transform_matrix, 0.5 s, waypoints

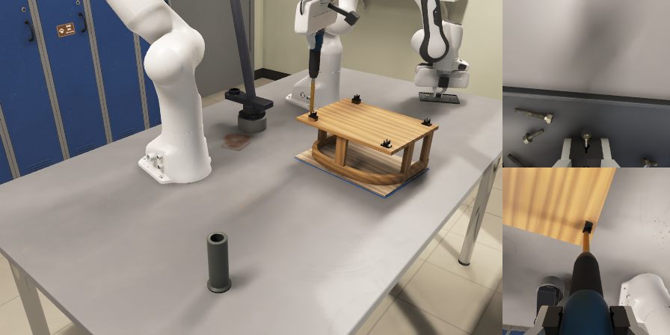R 288 -79 350, 2 0 -100, 19 -98 0, 34. L 376 717 16, 0 0 -100, 85 53 0, 2. Camera 939 -1093 620, -58 67 -47, 76 65 0
right matrix: 0.982 0.188 0.019 0.288 0.189 -0.982 0.000 -0.079 0.019 0.003 -1.000 0.350; gripper: 0.034
left matrix: -0.525 0.851 -0.002 0.376 0.851 0.525 0.001 0.717 0.002 -0.001 -1.000 0.016; gripper: 0.002

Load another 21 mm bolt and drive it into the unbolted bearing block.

right matrix: 0.982 0.188 0.020 0.290 0.188 -0.982 0.001 -0.079 0.019 0.002 -1.000 0.348; gripper: 0.000
left matrix: -0.525 0.851 -0.003 0.376 0.851 0.525 0.001 0.717 0.003 -0.001 -1.000 0.016; gripper: 0.000
